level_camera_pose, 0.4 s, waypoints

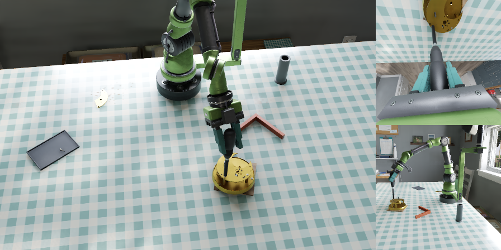R 112 990 765, 22 82 -53, 92 0 38, 39. Camera 1974, 0 76 65, 100 0 0
R528747441522582447592500538039

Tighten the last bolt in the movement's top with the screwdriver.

R528749441522582447592500538029
